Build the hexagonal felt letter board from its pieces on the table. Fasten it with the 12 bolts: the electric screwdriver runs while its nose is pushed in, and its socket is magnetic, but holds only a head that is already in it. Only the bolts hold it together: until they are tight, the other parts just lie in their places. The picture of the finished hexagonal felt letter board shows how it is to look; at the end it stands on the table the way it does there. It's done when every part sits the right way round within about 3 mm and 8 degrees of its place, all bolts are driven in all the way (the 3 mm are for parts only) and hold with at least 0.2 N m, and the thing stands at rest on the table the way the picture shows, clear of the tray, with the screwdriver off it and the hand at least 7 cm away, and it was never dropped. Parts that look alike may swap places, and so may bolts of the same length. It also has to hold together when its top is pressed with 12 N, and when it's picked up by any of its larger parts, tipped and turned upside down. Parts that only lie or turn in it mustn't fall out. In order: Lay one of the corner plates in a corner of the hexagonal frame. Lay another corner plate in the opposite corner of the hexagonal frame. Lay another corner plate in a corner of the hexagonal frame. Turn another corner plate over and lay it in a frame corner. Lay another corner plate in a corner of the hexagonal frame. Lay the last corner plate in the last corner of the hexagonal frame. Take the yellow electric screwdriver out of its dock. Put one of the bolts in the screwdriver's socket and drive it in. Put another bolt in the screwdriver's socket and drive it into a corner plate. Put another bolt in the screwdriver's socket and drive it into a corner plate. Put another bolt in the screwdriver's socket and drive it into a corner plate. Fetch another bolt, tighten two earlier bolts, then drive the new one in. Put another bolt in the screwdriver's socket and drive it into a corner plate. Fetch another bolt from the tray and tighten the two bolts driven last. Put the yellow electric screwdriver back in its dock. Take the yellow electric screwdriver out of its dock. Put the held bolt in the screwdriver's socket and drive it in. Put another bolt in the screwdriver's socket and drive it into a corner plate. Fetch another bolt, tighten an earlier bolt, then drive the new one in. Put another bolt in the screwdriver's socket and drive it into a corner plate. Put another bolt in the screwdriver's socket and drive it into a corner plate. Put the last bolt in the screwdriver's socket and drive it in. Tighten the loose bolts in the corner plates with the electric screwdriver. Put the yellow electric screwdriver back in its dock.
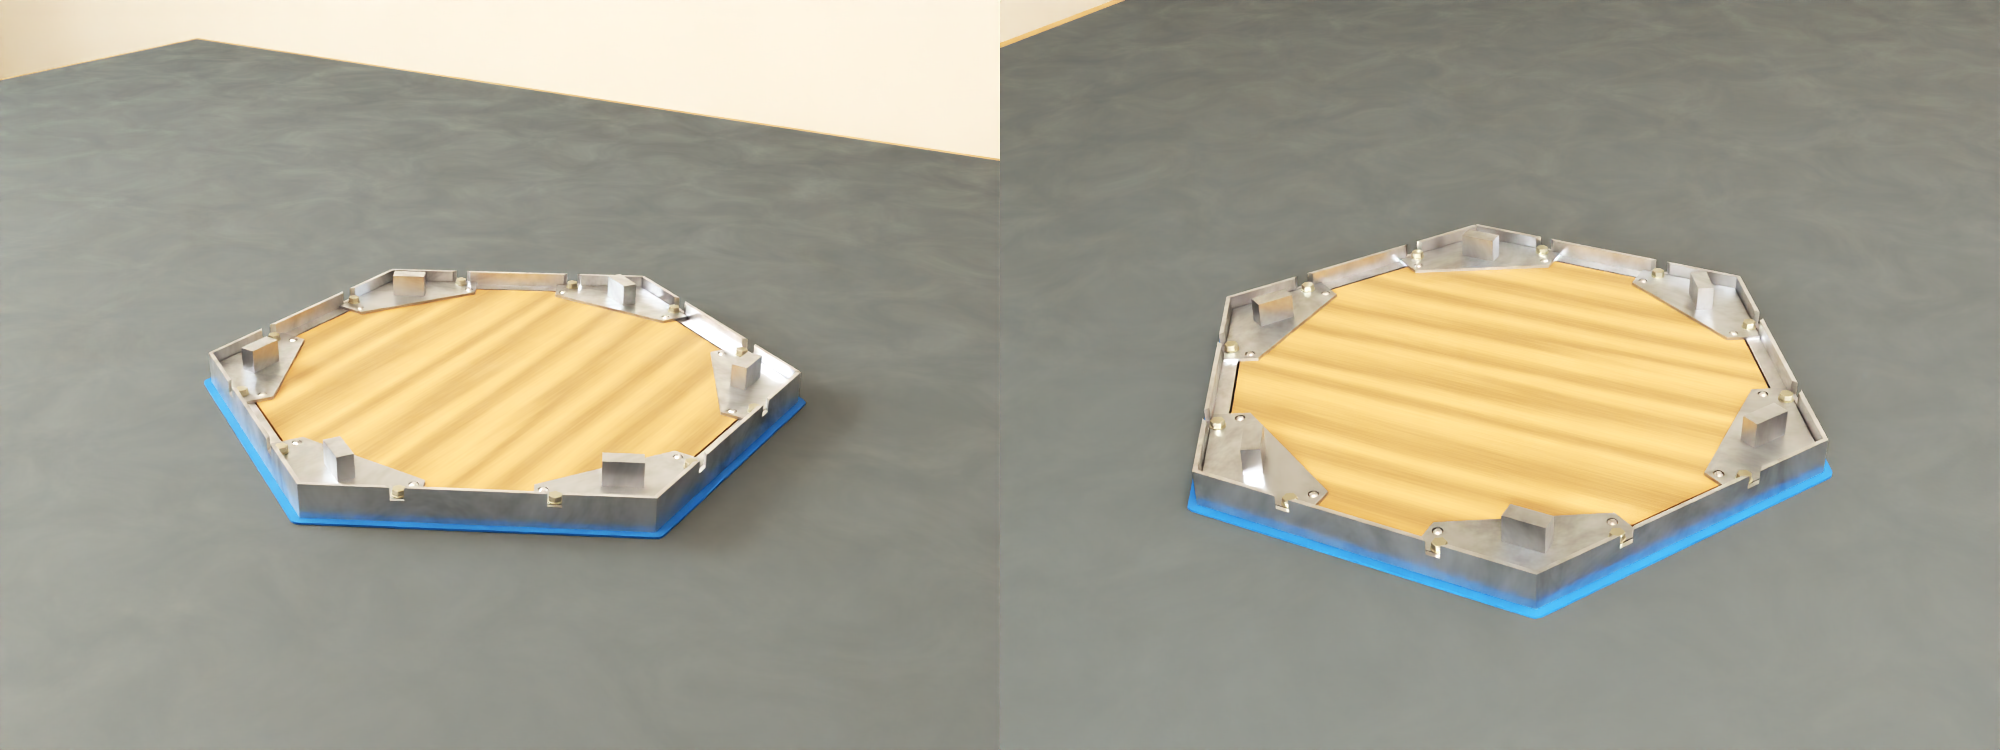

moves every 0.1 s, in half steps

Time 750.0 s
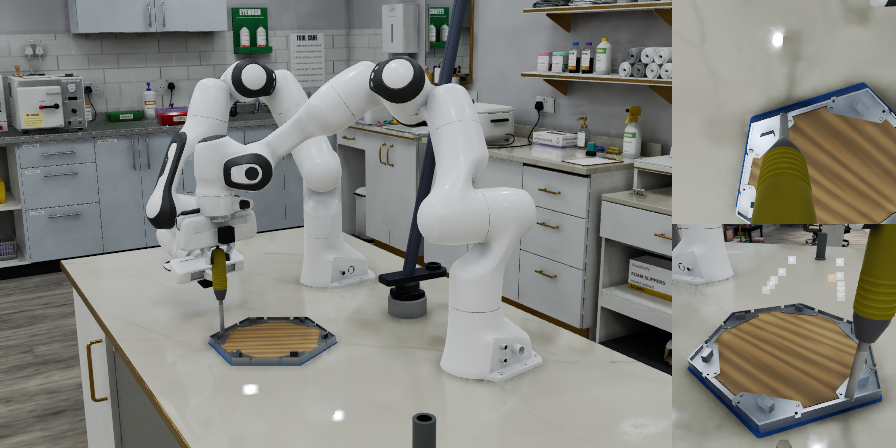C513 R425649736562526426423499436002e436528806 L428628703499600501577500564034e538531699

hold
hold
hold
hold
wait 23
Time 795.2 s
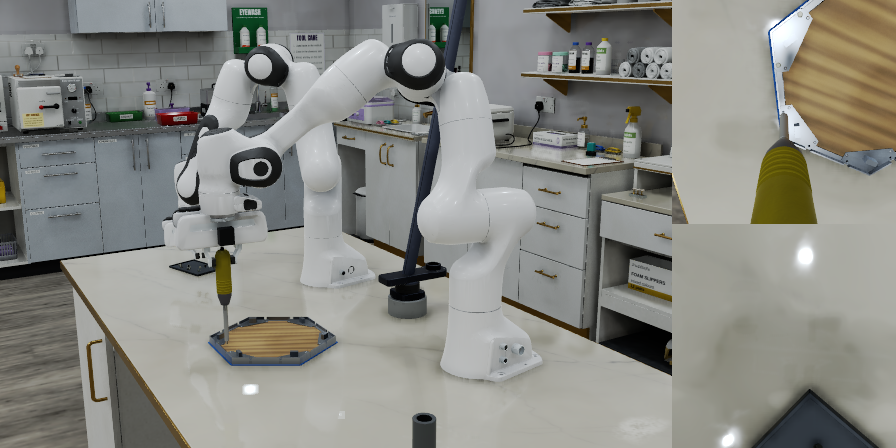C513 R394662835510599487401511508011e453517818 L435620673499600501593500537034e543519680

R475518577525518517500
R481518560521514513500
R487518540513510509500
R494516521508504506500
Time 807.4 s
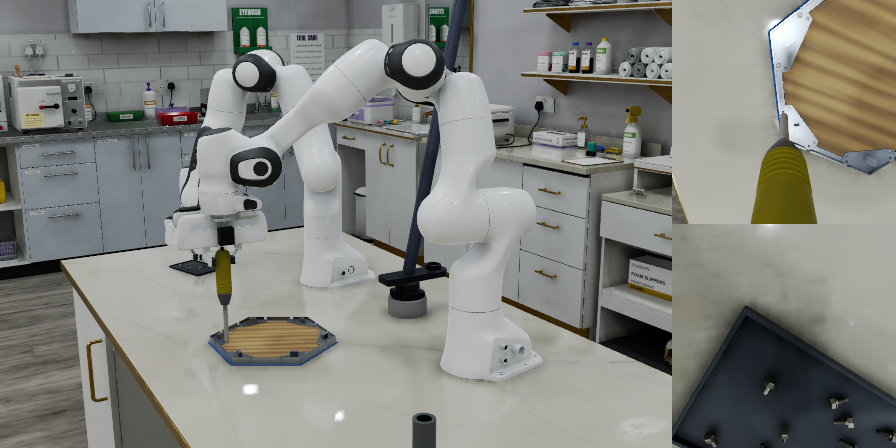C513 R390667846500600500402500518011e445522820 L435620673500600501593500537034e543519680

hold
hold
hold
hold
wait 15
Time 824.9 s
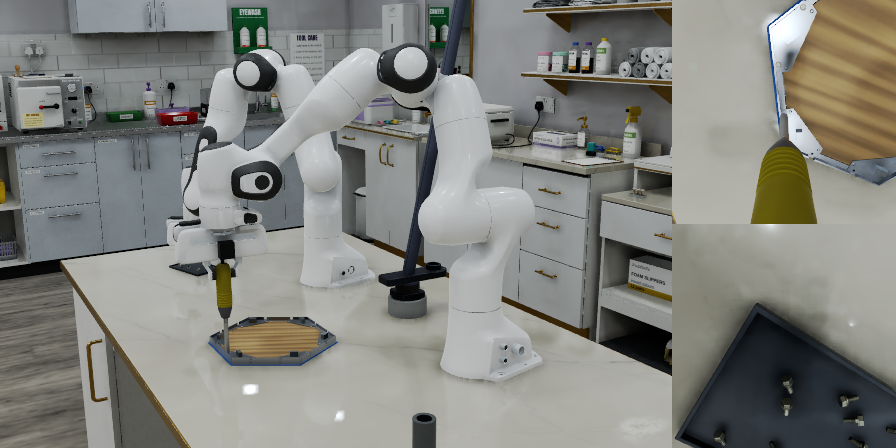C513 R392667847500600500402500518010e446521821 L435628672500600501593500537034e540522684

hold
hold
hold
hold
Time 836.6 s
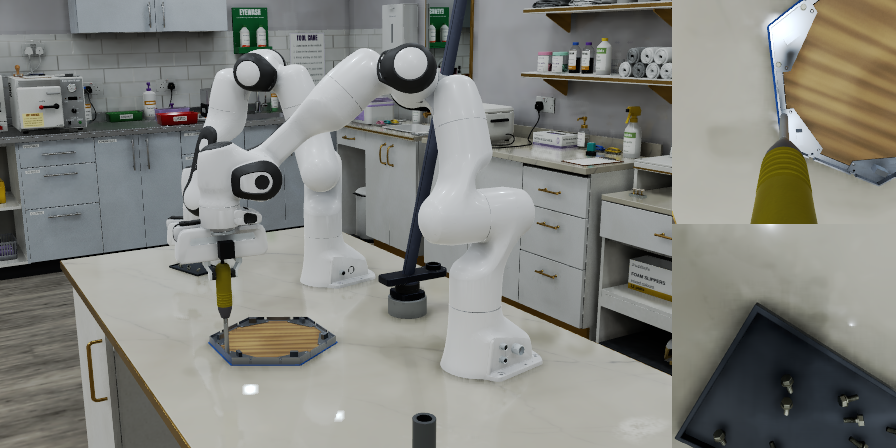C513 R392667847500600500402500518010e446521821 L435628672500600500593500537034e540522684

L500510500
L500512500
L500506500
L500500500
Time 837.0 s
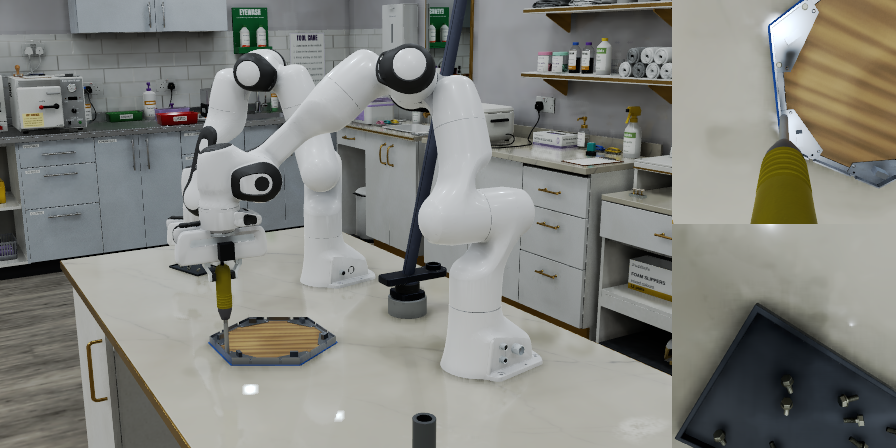C513 R392667846500600500402500518010e446521821 L435628672500600501592500538034e539522685

L500498500e500496491
L500496500
hold
hold
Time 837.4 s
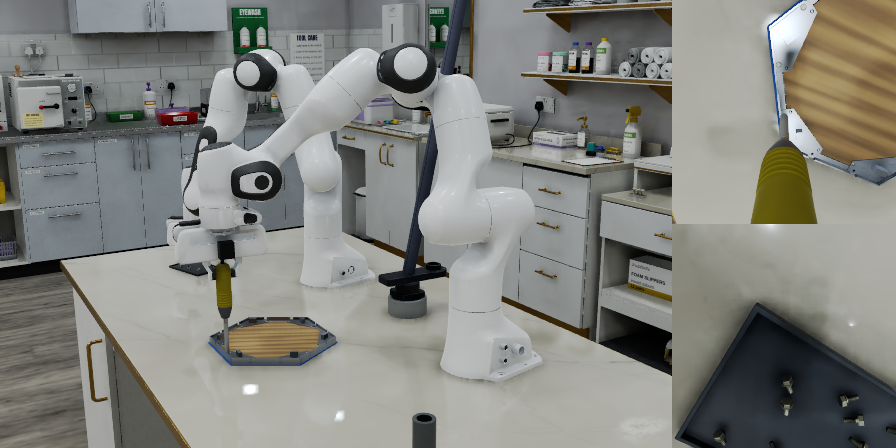C513 R392667847500600500402500518010e446521821 L435628672500600501593500537034e540522684

hold
hold
hold
hold
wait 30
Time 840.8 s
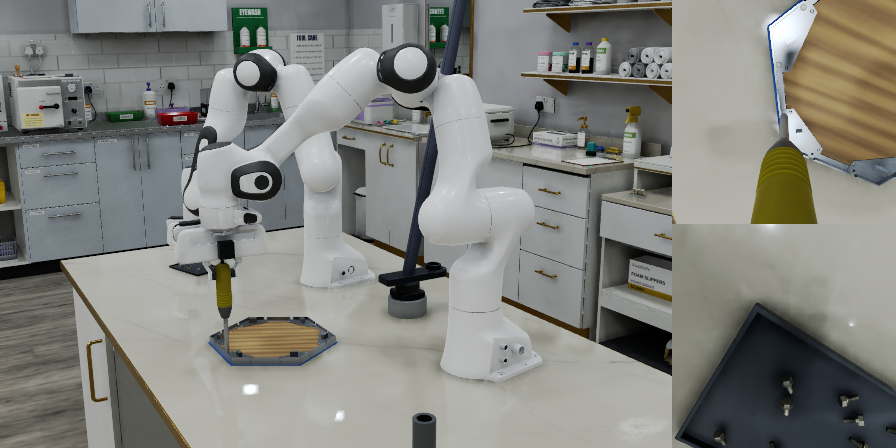C513 R392667847500600500402500518010e446521821 L435628672500600501593500537034e540522683

hold
hold
hold
hold
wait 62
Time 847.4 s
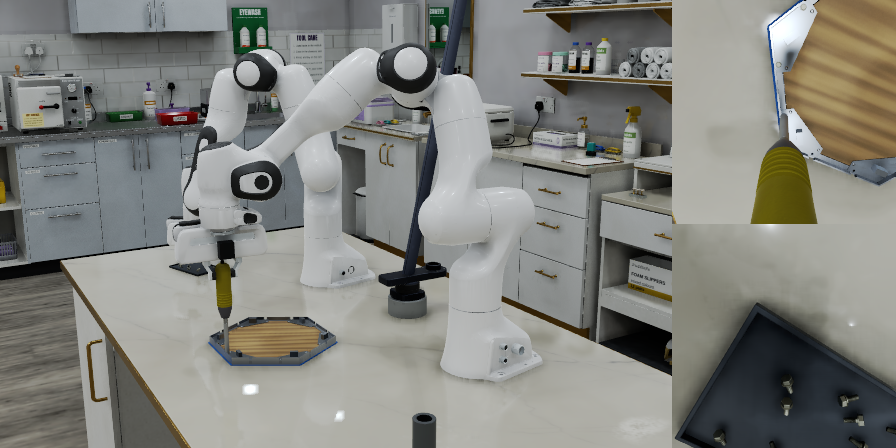C513 R392667847500600500402500518010e446521821 L435628672500600501593500537034e540522683

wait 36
R500504500 L500496500
R498510499 L500490500
R498518499500502500500 L499480502
R500522500 L499474502
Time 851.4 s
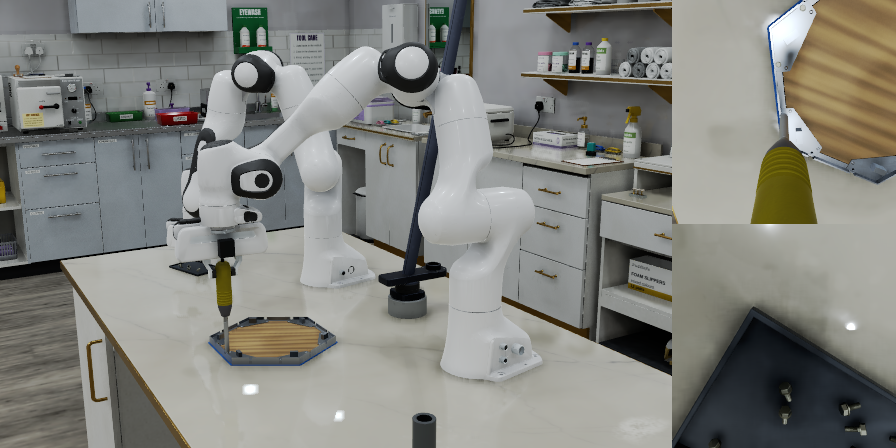C513 R391669846500600500402500519010e444523821 L435626672500600501593500537034e540521683

R500522500 L499472502
R498520499 L499474502
R499514502 L499480502
R500510500 L499488502
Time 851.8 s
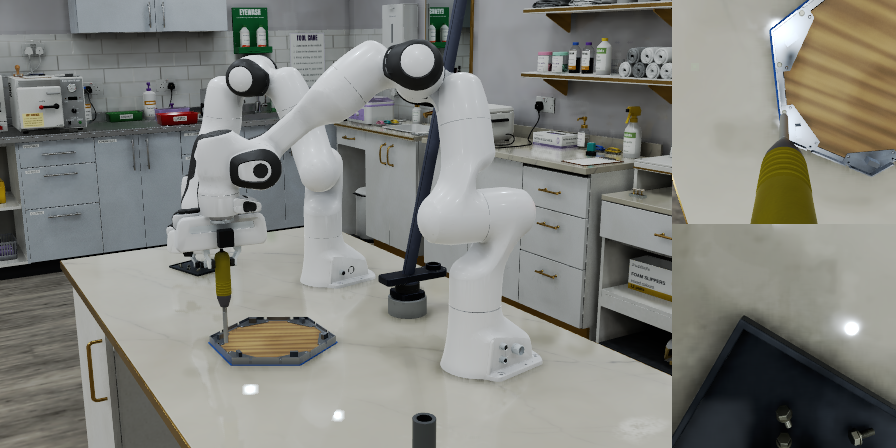C513 R391673846500600500402500519010e440525822 L435621672500600501593500537034e543519681

hold
R500504500 L500496500
hold
hold
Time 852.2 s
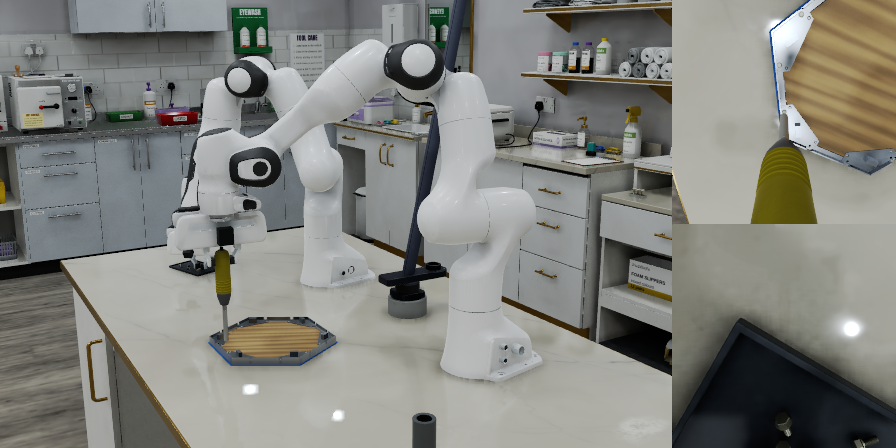C513 R391674846500600500402500519010e439526823 L435620673499600501593500537034e543519680

R500500500
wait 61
R500500500500502500491
hold
R500500500500500500500
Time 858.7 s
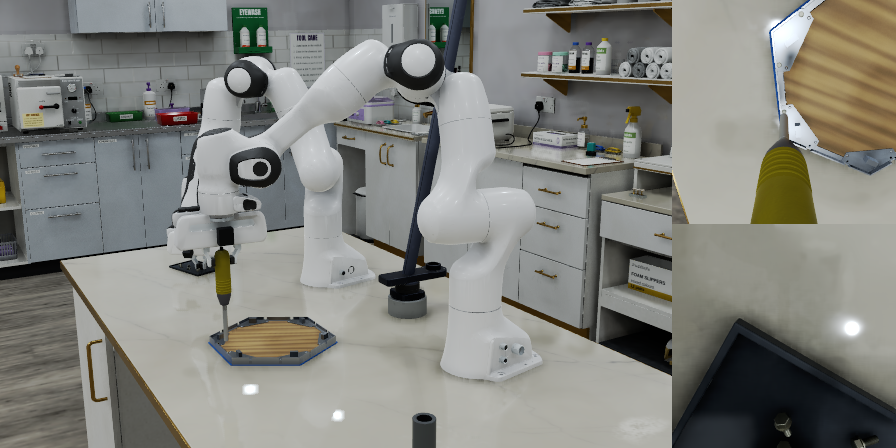C513 R391674846500600500402500520002e439526823 L435620673500600501593500537034e543519680

hold
hold
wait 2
R500496500
R500494500
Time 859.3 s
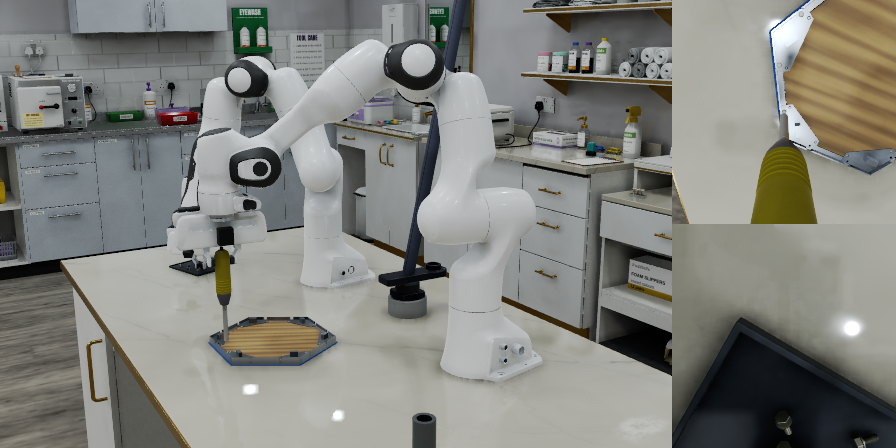C513 R391674846500600500402500520002e439526822 L435620673500600501593500537034e543519680

R500488500
R500486500
R500486500
R501492498
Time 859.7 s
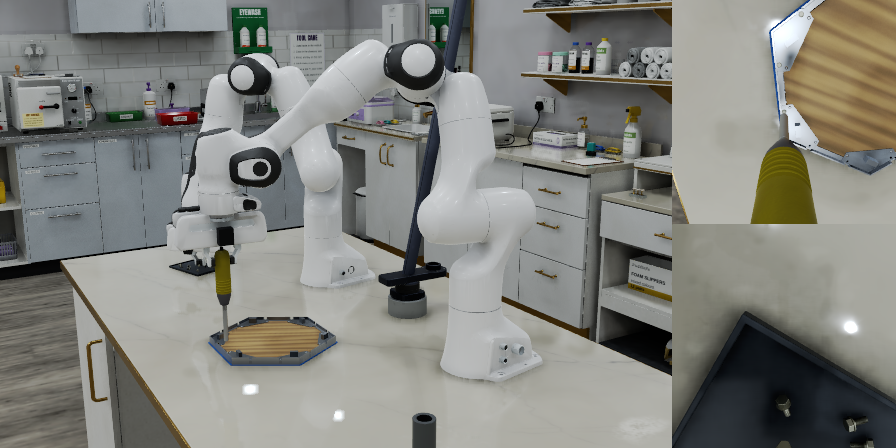C513 R391671846500600500402500520002e442524822 L435620673500600501593500537034e543519680

R500496500
hold
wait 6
R500498500
R500492500
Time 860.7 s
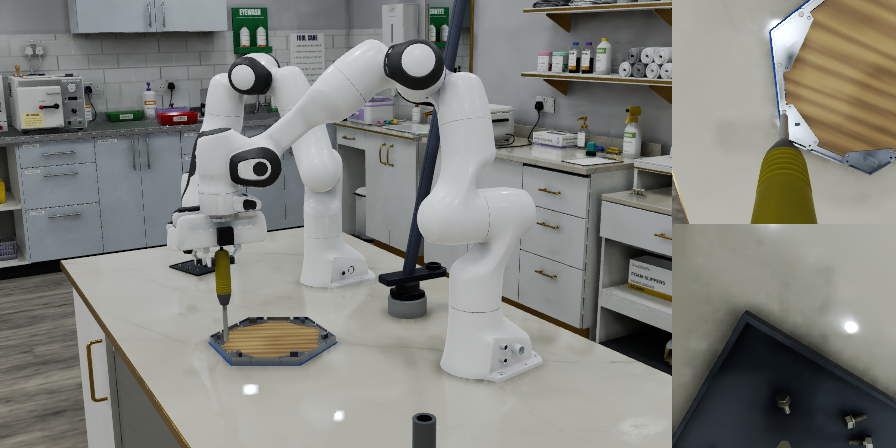C513 R391670846500600500402500520002e442524821 L435620673500600501593500537034e543519680

R501486494496498498500
R505482480494494495500
R510480462488490492500
R515476443484486487500
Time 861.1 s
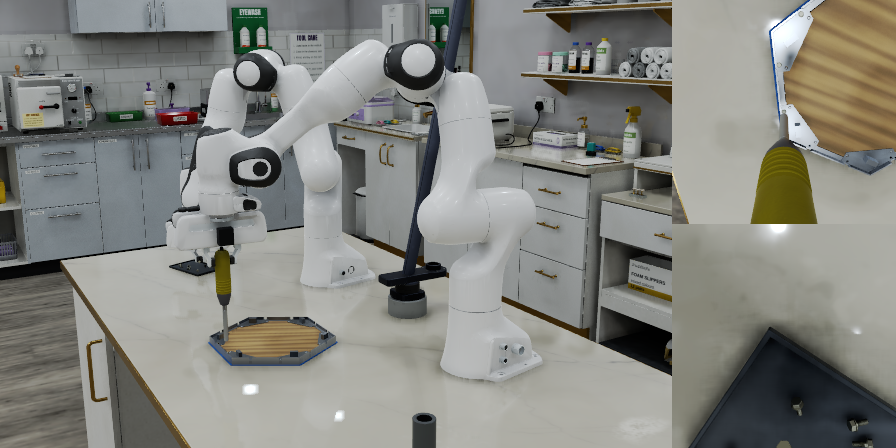C513 R392667844503600497401503517002e447521820 L435620673500600501593500537034e543519680

R521478423477482484500
R526482408473478482500
R527486402469478482500
R528486400468478484500
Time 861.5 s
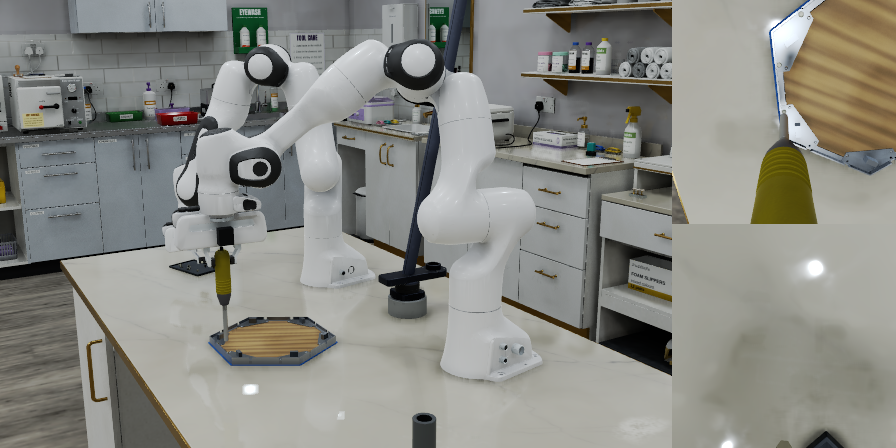C513 R398663824517596479402517498002e452518818 L435620673500600501593500537034e543519680

R529486398466478483500
R530484396465480485500
R529484398465480485500
R528484400464480487500
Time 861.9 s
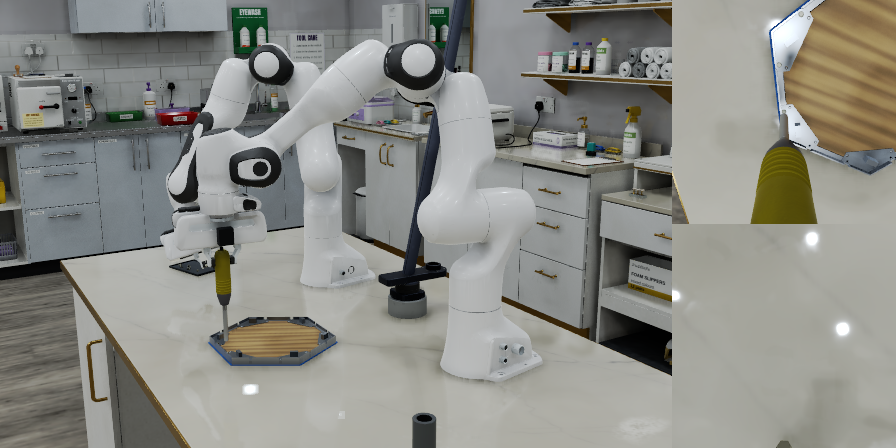C513 R404660802533586461406525478002e453517815 L435620673500600501593500537034e543519680

R529484398463482488500
R529484398462484490500
R532484397461484489500
R535484399461484489500
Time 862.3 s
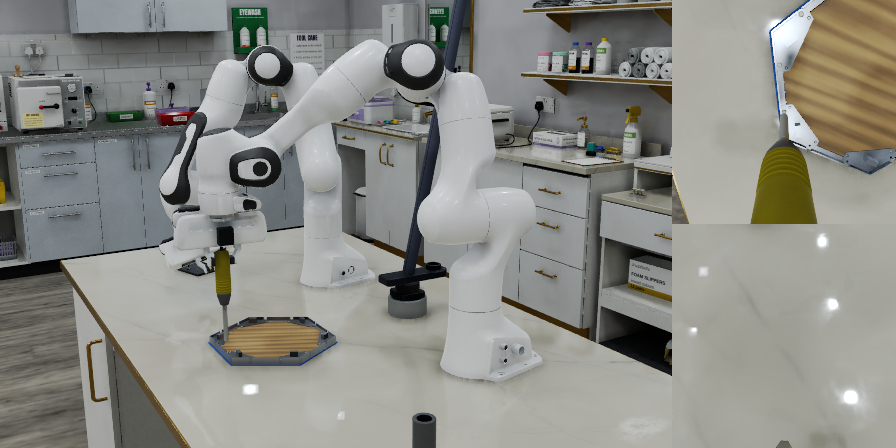C513 R410656782544573447411525461002e451519812 L435620673500600501593500537034e543519680

R533484398460486491500
R533484398460488491500
R535484399460488491500
R532484400459490493500e462524495
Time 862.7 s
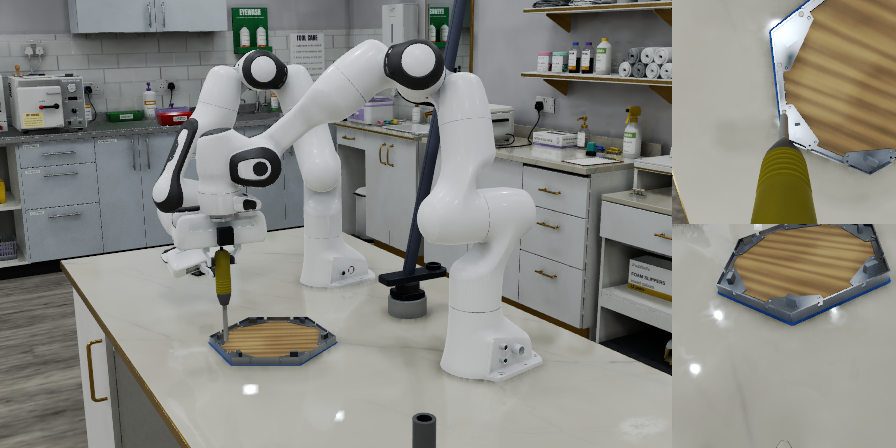C513 R418652758556550434419515443002e445522809 L435620673500600501593500537034e543519680

R530486405461492494500
R525488419464494495500
R519490436473496495500
R511492456481500497500
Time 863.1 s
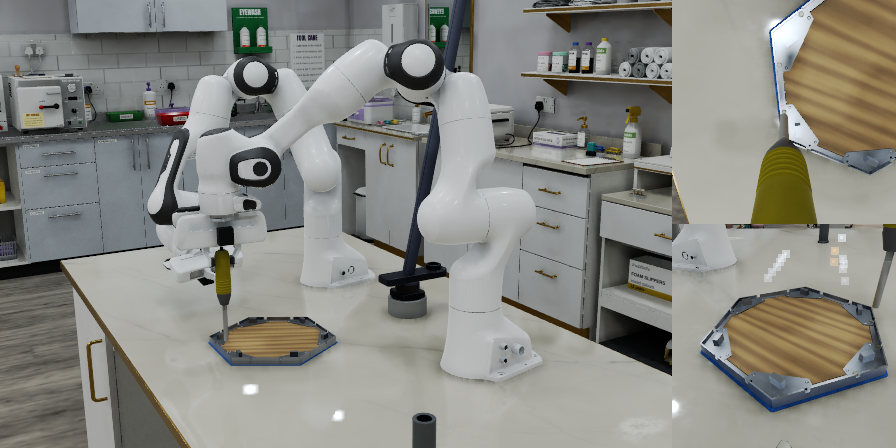C513 R424650740562530427423503436002e438527807 L435620673500600501593500537034e543519680

R506496474489500499500
hold
R501500498498500499500
hold
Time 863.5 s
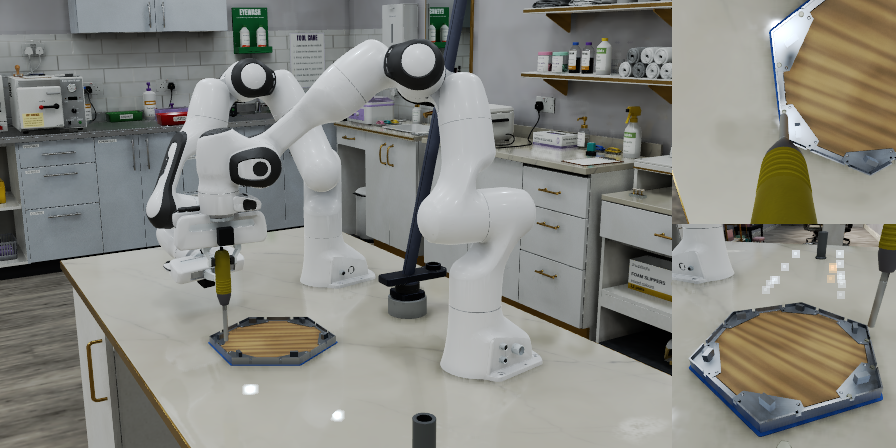C513 R425649737562526426423500436002e436528807 L435620673500600501593500537034e543519680

hold
hold
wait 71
R500498500 L497496505
R500494500496500498500 L497492514
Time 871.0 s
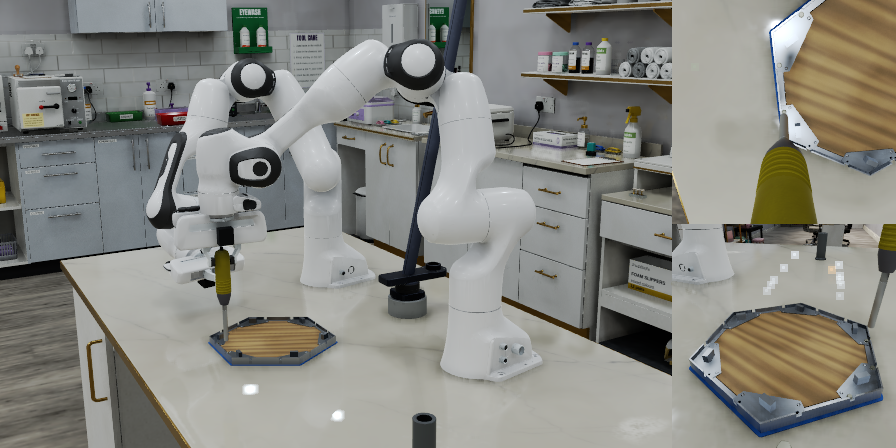C513 R425649737562526426423500436002e436528807 L434620673500600501593500537034e543519680

R500492500495500497500 L495484531500496500500
R500490500496500496500 L491476549500492500500
R501488498496500496500 L488468568500492500500
R501490498496500496500 L487464583500490500500
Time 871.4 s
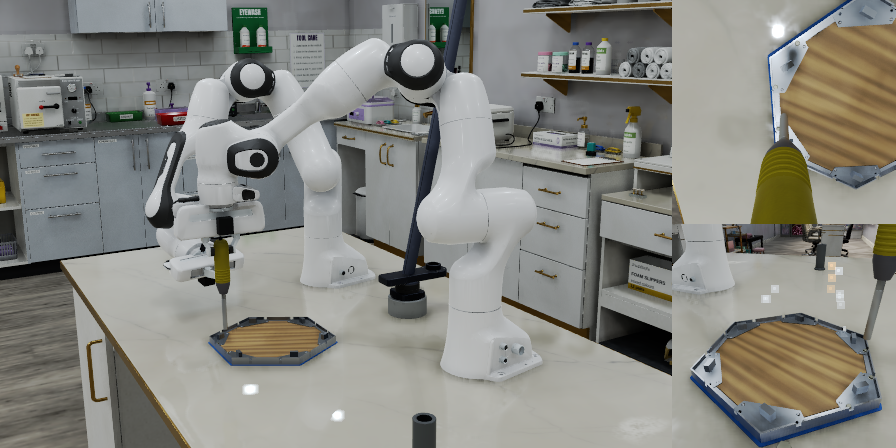C513 R425647737562521425423500436002e436528808 L433616683500600501591500542034e544520683

R500494500 L486460591500490500500e504508522
R500498500498500499500 L486458594500490500500
L486456589500488500500
L485458591500488500500
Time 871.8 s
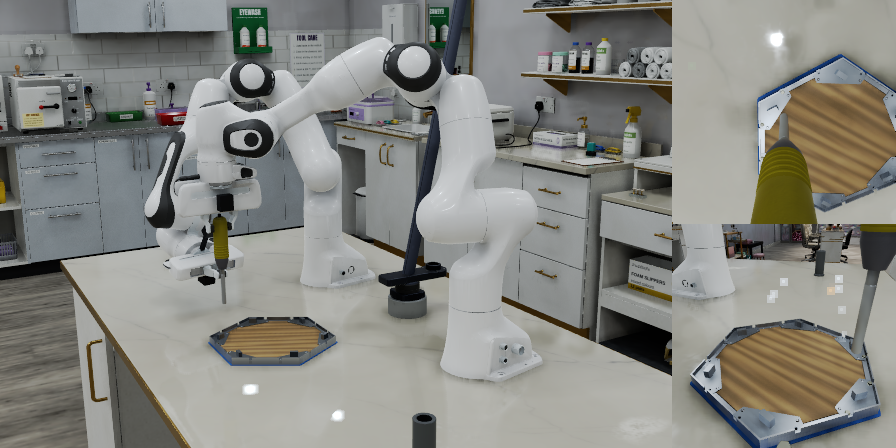C513 R425646736563519424423500436002e436529808 L430607703500600501587500550034e545522689

L486458591500488500500
L487458592502488501500
L488460590502490501500
L487464588500490500500
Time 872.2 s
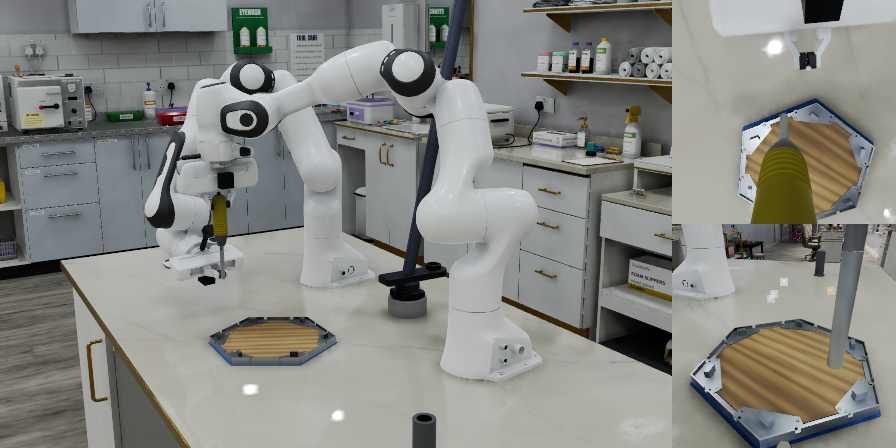C513 R425646736563519424423500436002e436529808 L427599720499600501582500557034e543527697

L488474577500490500500e484524523
L490484560500492500500
L491492536
L495500518502498501500
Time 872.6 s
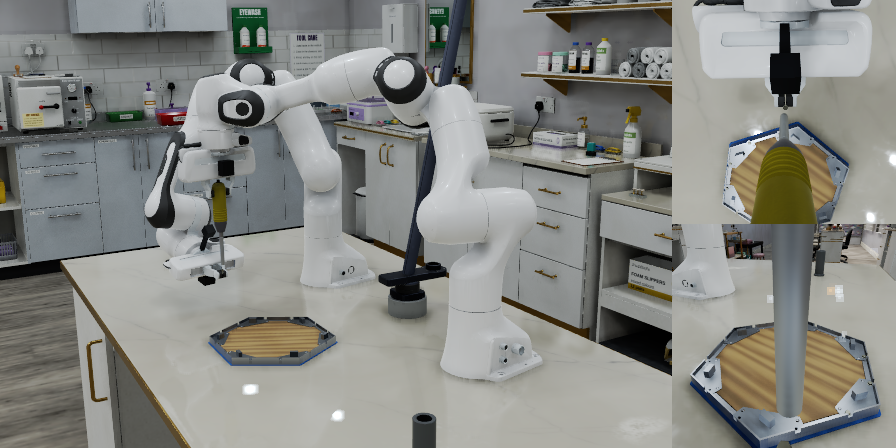C513 R425646736563519424423500436002e436529808 L425594736500600500578500563034e540532701

L497504505
hold
hold
L500496500
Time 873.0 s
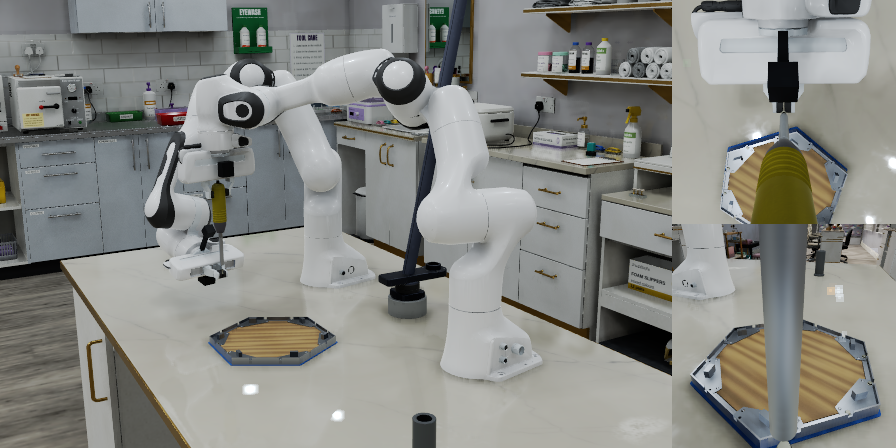C513 R425646736563519424423500436002e436529808 L425595737499600501577500563034e540532702

hold
L500498500
hold
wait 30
L500502500
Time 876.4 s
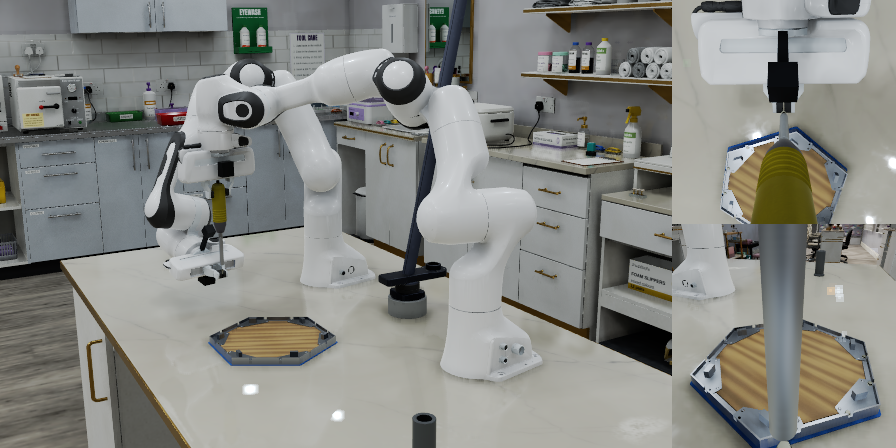C513 R425646736563519424423500436002e436529808 L425595737499600501578500563034e540532702

L501506498
L501508498
R500498500 L500508500
L500506500
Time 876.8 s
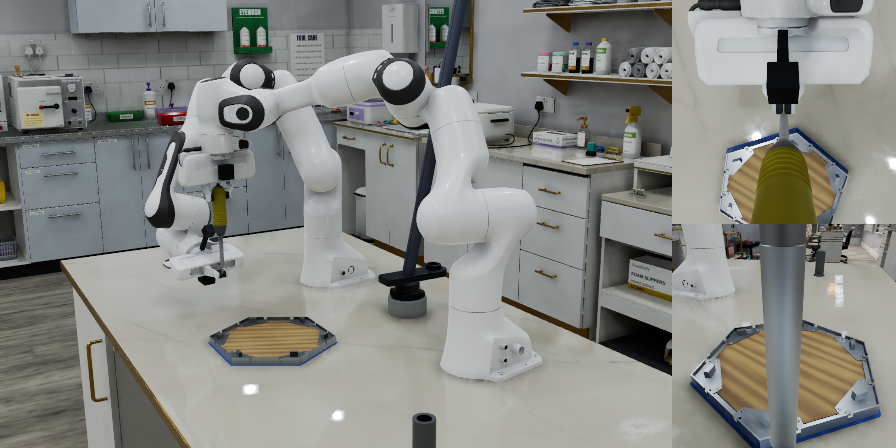C513 R425646736563519424423500436002e436529808 L425597737499600501578500563034e540533702

L500504500
hold
L500500500
hold
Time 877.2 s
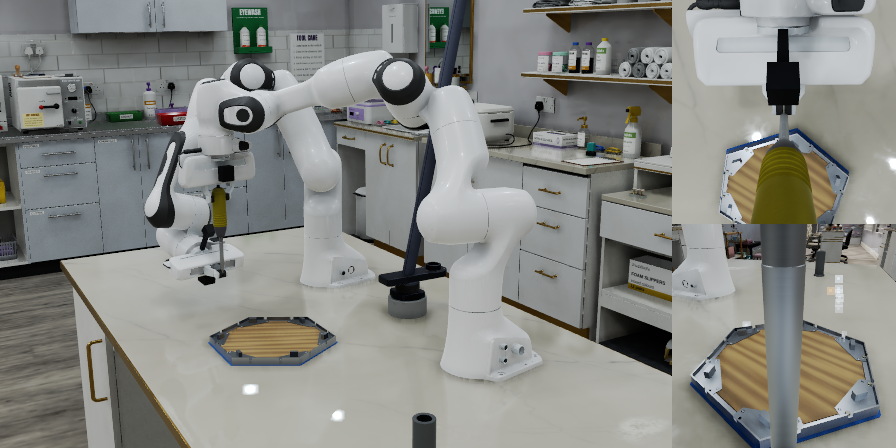C513 R425646736563519424423500436002e436529808 L425598737499600501578500563034e540533702

L500500500
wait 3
L500500500
hold
L500500500
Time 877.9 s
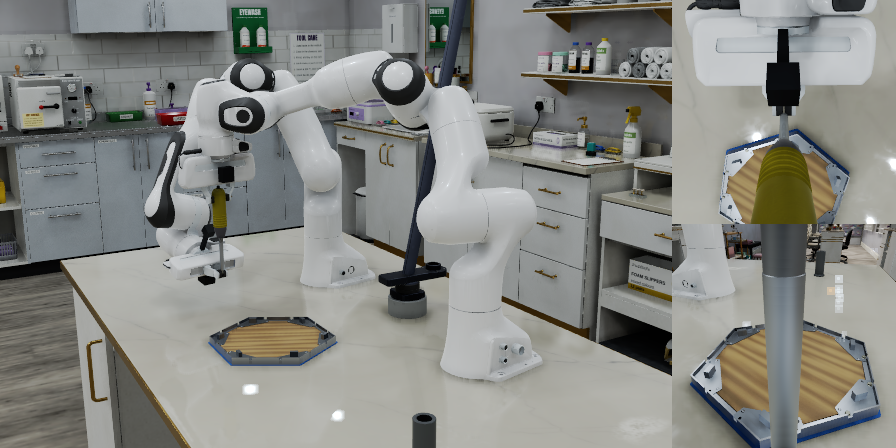C513 R425646736563519424423500436002e436529808 L425598737499600501578500563034e540533702

hold
L500500500
hold
hold
L500500500
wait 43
R500500500500500500515
R500500500500500500508
hold
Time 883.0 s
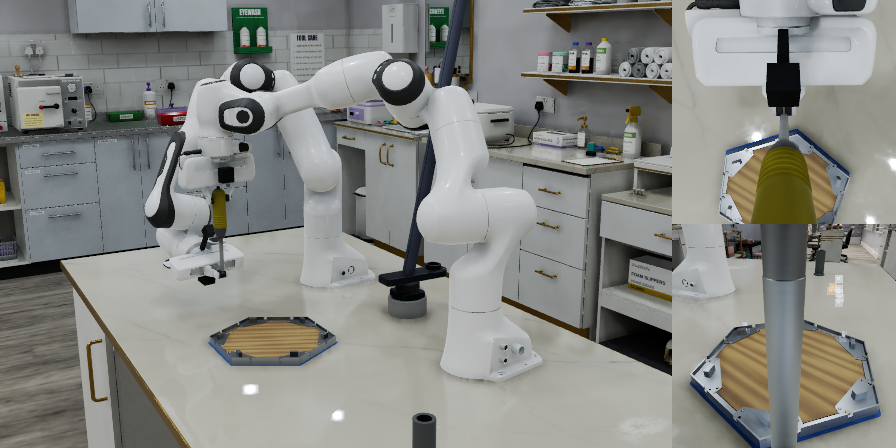C513 R425646736563520424423500436002e436529808 L425599737499600501578500563034e540533702

hold
hold
hold
hold
R499500502 L500496500
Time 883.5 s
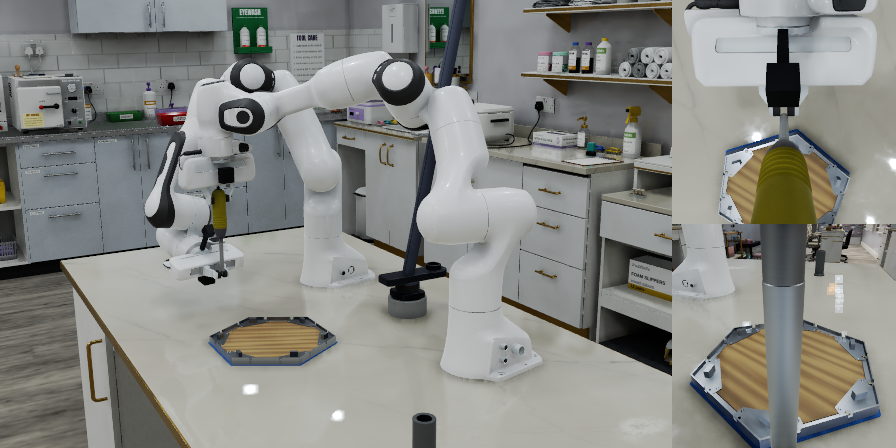C513 R425646736563520424423500436010e436529808 L425599737499600501578500563034e540533703

R495502506 L500492500
R490504515499500502500 L502488496
R486506524498498508500 L504486488
R480506539496496521500 L508492470
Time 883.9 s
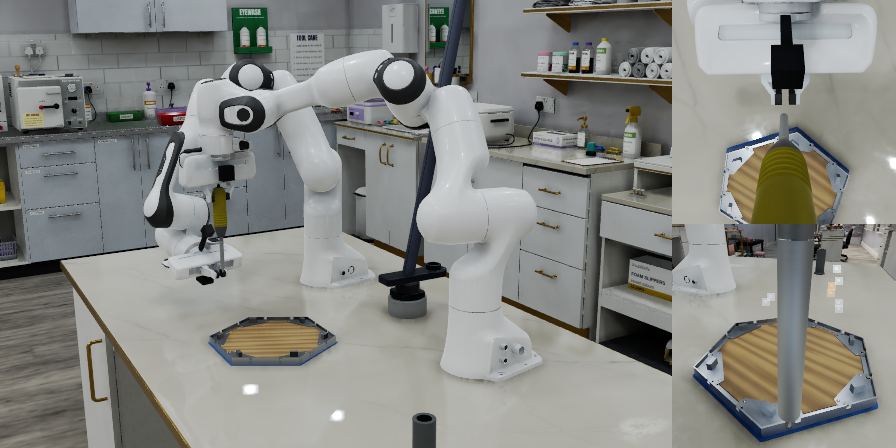C513 R423647740562521425423497436010e435529809 L425597736499600501578500563034e540532702

R476510557492492534500 L513500453
R476512575489486548500 L520510434
R477514587489480562500 L527518420
R475514595490476569500 L529524407e526462453
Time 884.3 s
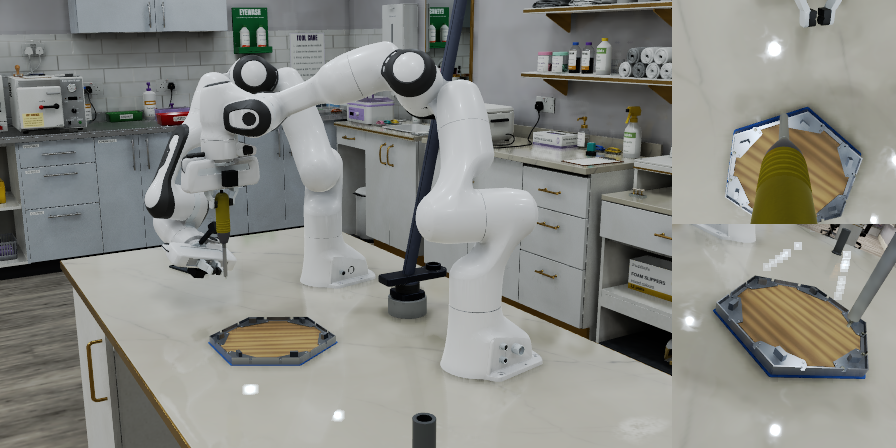C513 R418649755559536428437467430010e440525812 L429599722499600501578500563034e545526696

R476514597490470569500 L530526405
R476514597490464569500 L531526408
R477514598493460568500 L530524410
R477514598496458565500 L531524408e513472444
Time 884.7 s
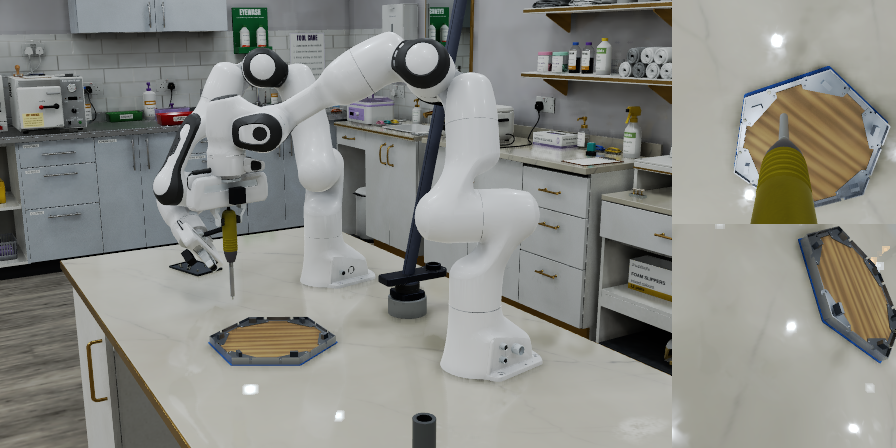C513 R413652776551560438481438424010e449519815 L436606702499600501578500563034e550518685

R477514598497454563500 L529526407
R477514600499450560500 L528526409
R475516599500448558500 L530524410
R476516597503444555500 L531526411
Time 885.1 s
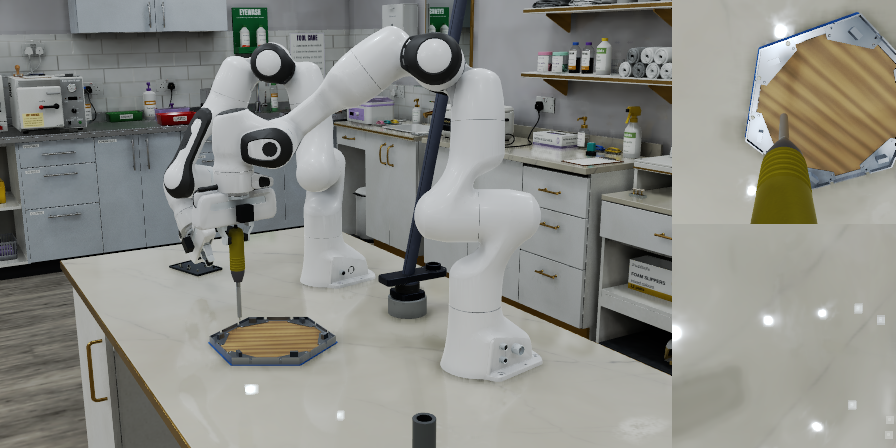C513 R408656798539579453539440430010e455517818 L442612682499600501578500563034e552513671

R476516597507442553500 L531528412
R475514599509440549500 L525526428
R474514601512438544500 L517522444
R474514601515436541500 L511518465
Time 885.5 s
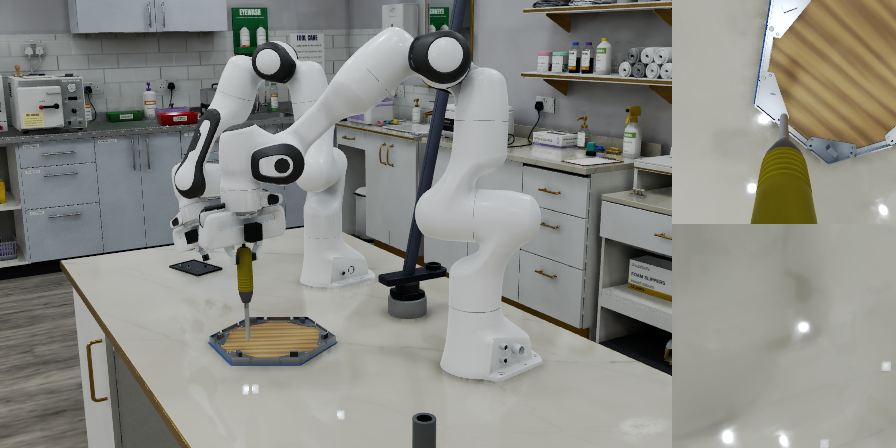C513 R402659820524593471584465457010e457516820 L448618666499600501578500563034e554512667

R475514599516434539500 L506514483
R477514596519434534500 L502506496
R477516591521438529500
R482520576520450523500
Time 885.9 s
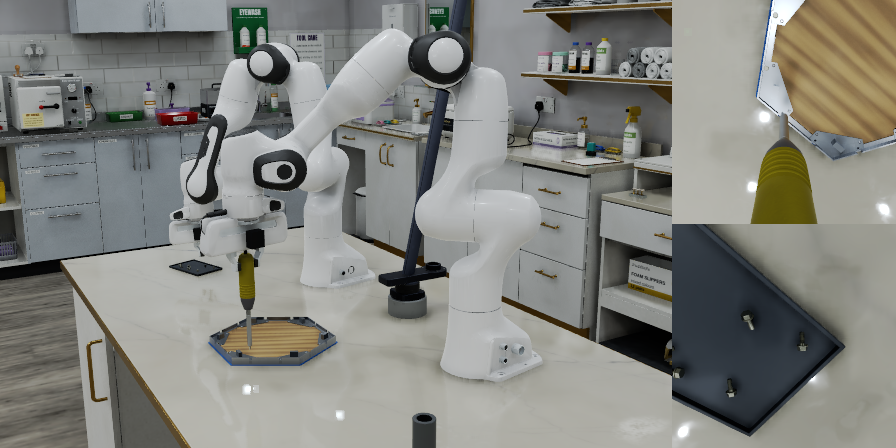C513 R397662841508599491600492502010e455517825 L449620664499600501578500563034e553512666

R488522555516462517500 L498498499
R492520534511476510500
R495516515506490505500
R497510505
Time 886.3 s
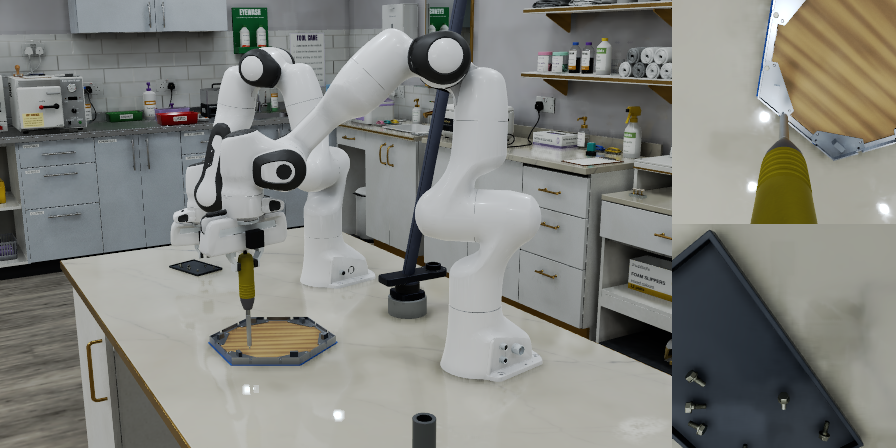C513 R395666849500600500598500522010e450520829 L448620664499600501578500563034e553512666

R500504500
R500500500500500500500
R500500500
R500500500
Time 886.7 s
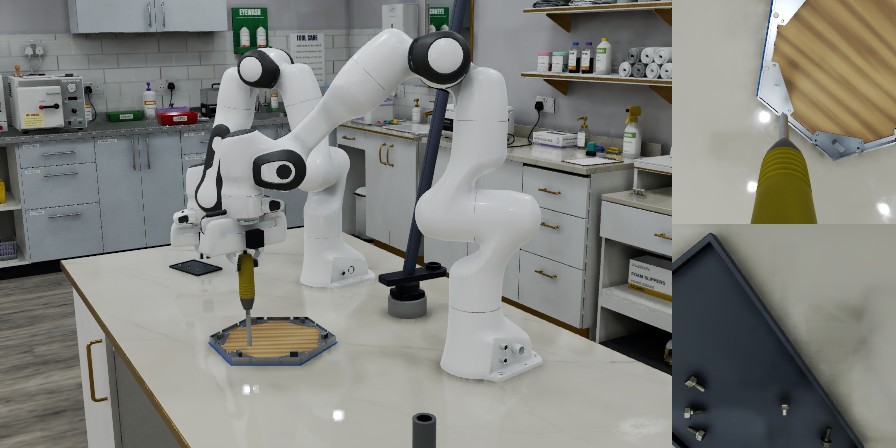C513 R395666849500600500598500522010e450520829 L448620664499600501578500563034e553512666

hold
hold
hold
hold
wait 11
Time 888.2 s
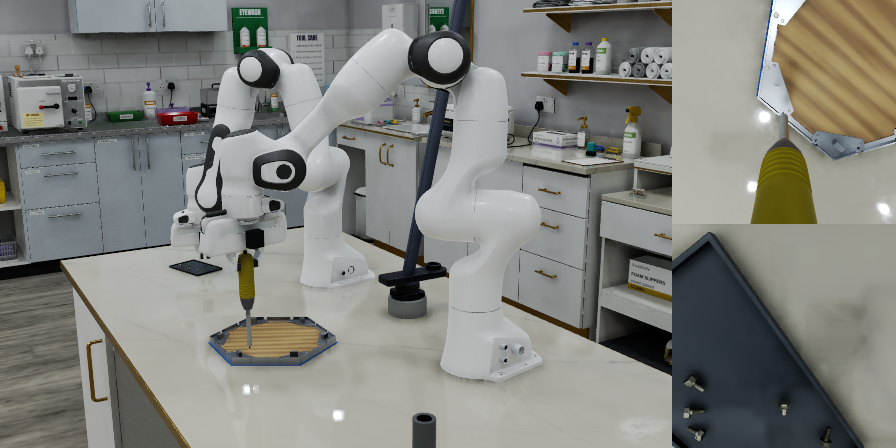C513 R395666849500600500598500522010e450520829 L448620664499600501578500563034e553512666

hold
hold
hold
hold
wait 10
